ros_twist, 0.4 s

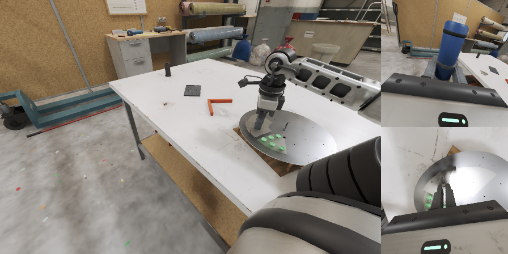R 275 -507 77, 0 0 -100, 46 -89 0, 7. L 507 213 267, 94 -34 -1, -34 -94 1, 34. Base. Head -40 38. Camera 106 -55 396, 60 -51 -62, -64 -77 0

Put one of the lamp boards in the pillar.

right_twist: {linear: {x: 0.000, y: -0.001, z: -0.022}, angular: {x: 0.00, y: 0.00, z: 0.00}}
right_gripper: {position: 0.000}
left_twist: {linear: {x: 0.000, y: 0.000, z: 0.000}, angular: {x: 0.00, y: 0.00, z: 0.00}}
left_gripper: {position: 0.000}
cmd_vel: {linear: {x: 0.000, y: 0.000}, angular: {z: 0.000}}
head: {pan: 0.00, tilt: 0.00}
